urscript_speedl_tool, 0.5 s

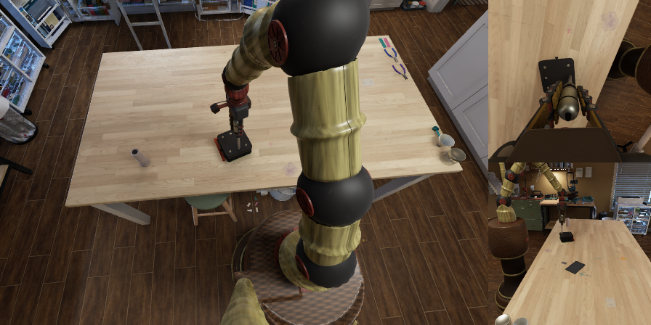R -23 758 496, -1 100 -2, 40 -2 -92, 32. Base. Camera 986, 0 91 42, 100 0 0

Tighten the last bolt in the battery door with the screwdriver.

speedl(in_tool([-0.002, -0.001, 0.010, 0.00, 0.00, 0.00]), a=5)
rq_move(255)
set_base([0.000, 0.000, 0.000])
